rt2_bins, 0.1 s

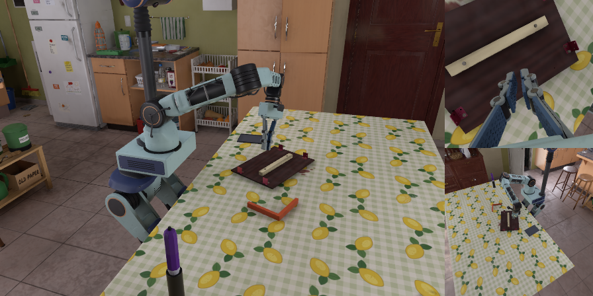R 392 253 81, -3 -37 -93, -59 -74 32, 10. Base. Camera 677 -1083 726, -31 85 -43, 94 33 -3

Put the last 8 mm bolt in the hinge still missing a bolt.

0 127 135 128 128 122 103 237 128 128 128
